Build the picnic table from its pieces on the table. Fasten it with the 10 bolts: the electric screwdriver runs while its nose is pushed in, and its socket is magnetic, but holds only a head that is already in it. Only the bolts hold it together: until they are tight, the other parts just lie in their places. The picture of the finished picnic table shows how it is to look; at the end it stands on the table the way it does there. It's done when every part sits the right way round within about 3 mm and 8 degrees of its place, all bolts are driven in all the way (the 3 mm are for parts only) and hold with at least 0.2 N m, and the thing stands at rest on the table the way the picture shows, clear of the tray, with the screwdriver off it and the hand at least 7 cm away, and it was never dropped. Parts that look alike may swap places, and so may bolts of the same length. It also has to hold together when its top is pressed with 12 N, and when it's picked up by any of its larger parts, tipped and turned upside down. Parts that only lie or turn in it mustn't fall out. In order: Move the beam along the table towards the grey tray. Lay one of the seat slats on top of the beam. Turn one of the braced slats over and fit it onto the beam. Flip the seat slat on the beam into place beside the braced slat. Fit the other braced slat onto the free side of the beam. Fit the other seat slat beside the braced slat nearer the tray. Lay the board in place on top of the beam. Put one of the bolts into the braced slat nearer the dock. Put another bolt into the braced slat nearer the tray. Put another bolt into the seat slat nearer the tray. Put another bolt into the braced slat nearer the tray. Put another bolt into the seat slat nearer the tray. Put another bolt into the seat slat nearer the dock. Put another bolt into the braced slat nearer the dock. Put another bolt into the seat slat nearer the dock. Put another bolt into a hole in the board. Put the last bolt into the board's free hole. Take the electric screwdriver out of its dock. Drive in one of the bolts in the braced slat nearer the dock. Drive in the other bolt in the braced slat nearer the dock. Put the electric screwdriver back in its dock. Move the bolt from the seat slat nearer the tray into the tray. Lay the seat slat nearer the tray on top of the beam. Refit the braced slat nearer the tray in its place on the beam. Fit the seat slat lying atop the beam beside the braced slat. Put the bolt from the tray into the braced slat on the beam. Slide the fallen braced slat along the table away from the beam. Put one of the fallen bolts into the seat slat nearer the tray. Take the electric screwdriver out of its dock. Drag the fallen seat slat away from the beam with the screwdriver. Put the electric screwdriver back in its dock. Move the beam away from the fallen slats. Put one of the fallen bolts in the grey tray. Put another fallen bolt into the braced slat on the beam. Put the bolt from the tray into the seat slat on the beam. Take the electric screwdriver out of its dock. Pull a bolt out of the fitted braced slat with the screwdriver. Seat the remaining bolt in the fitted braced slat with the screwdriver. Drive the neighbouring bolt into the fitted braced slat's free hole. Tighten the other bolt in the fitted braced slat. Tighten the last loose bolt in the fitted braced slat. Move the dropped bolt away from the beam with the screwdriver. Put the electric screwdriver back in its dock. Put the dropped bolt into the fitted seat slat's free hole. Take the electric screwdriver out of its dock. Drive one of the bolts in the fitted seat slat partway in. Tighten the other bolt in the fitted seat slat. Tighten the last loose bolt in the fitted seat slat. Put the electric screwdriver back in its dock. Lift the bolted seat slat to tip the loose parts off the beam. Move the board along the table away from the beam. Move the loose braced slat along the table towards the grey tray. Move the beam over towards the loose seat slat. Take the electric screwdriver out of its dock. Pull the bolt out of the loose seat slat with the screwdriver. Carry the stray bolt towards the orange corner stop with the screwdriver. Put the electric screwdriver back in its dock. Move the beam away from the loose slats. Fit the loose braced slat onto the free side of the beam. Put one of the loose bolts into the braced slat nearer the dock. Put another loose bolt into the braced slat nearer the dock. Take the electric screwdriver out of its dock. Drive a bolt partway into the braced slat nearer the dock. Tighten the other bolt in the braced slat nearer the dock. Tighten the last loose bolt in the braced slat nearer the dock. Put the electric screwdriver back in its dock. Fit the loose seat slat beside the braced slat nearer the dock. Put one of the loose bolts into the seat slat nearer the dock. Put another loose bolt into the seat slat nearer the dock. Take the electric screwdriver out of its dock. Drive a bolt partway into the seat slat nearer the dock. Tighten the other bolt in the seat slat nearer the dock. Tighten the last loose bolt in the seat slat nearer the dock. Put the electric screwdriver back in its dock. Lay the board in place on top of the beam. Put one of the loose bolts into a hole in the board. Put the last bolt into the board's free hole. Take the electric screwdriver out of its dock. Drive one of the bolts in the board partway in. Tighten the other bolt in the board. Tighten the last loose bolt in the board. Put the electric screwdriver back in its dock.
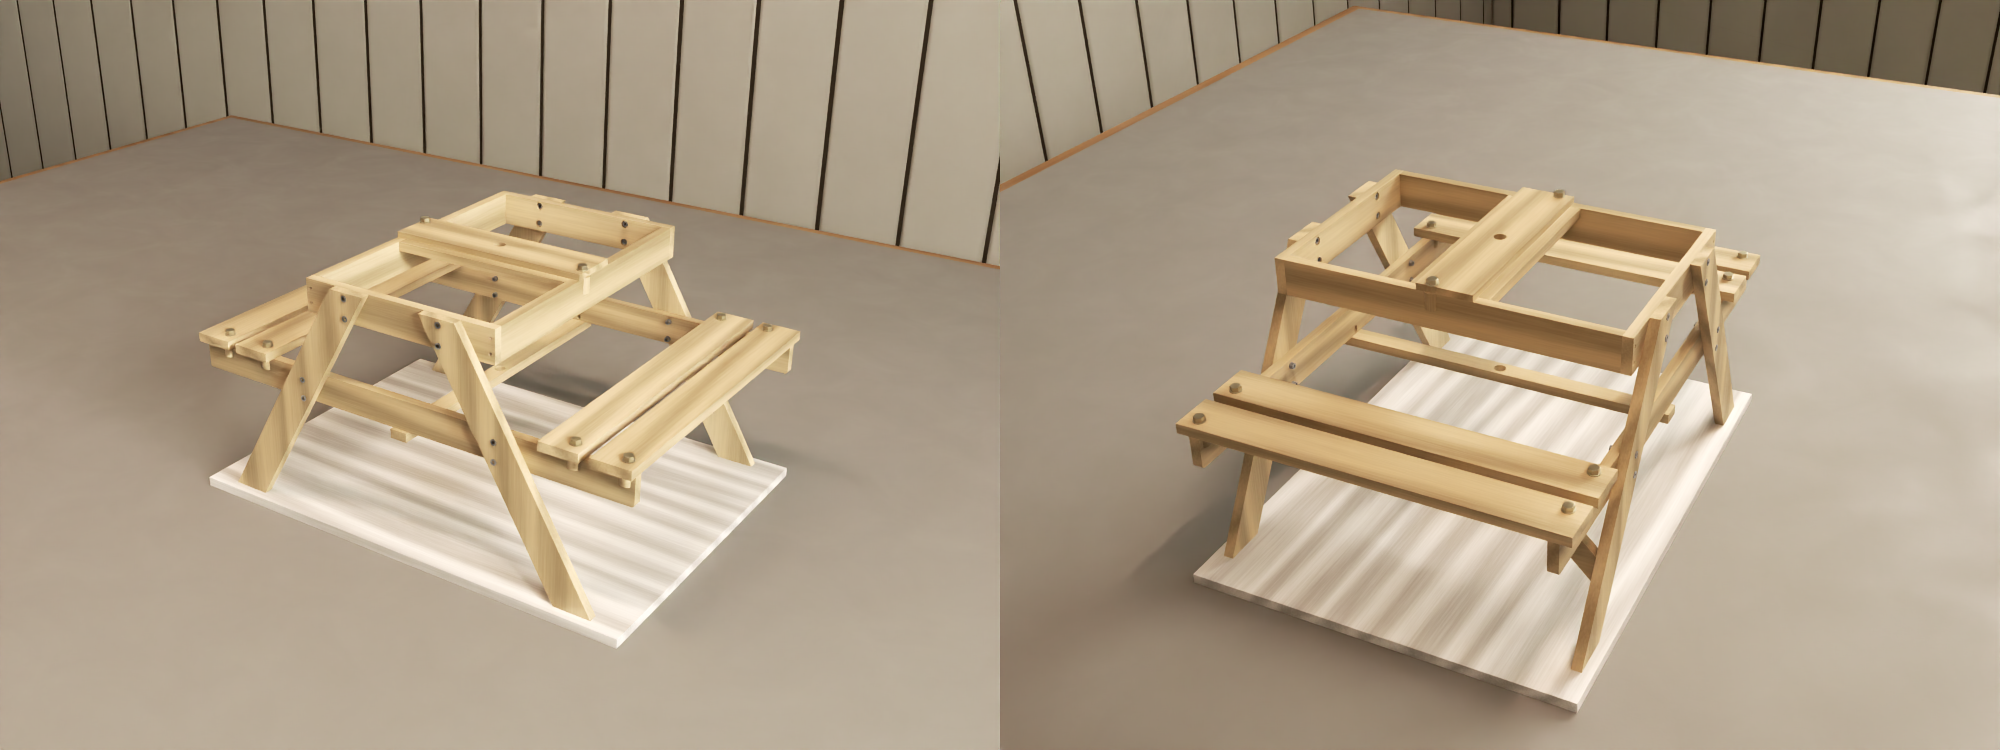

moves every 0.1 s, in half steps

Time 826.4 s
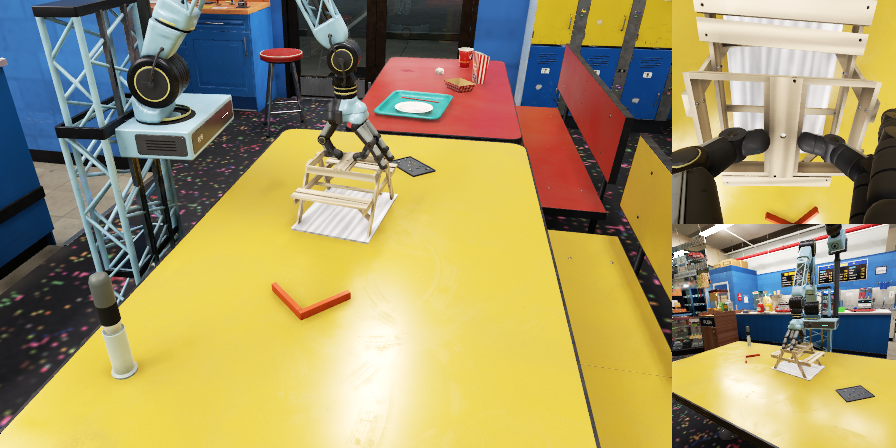C530 R506636593504600499593496464029t500473658i530614666m500525660r470611667e439471603

R498466499i500507495r500508494
R500466500i500509493r500510492
R500474500i500508493r500509493
R500486500i500505495r500507495
Ri500503497
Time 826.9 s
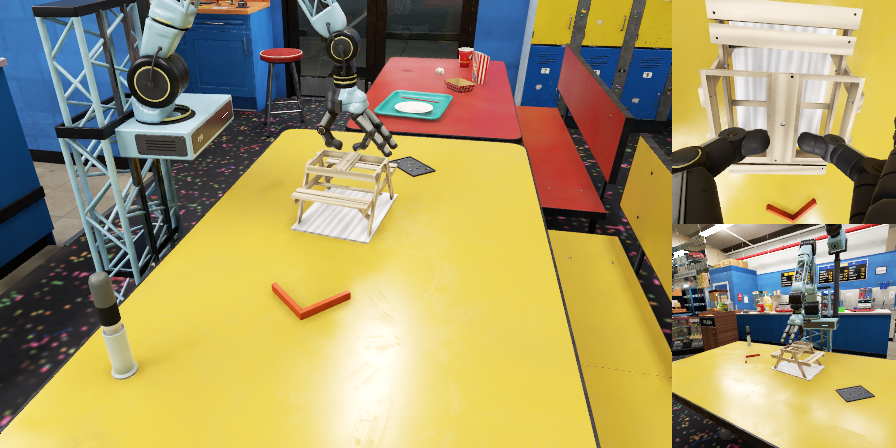C530 R506629593504600499593496464029t500473658i530622658m500525660r470624658e433468603

hold
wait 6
Rr500500499
hold
Rr500501499
hold
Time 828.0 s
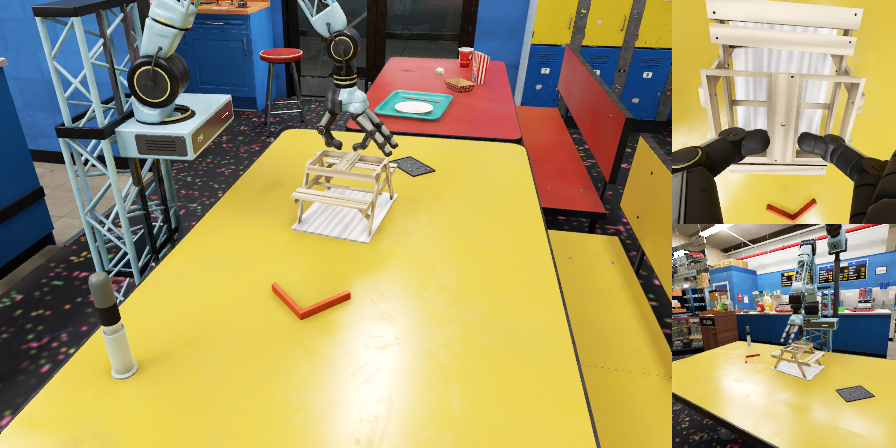C530 R506629593504600499593496464029t500473658i530624657m500525660r470625656e433468603

hold
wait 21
R502500501t500502500m500497500
R509502509500498500500t500506500m500494500
R516506520500496500500t500509500m500491500
R529514538500492500500t500511500m500495500
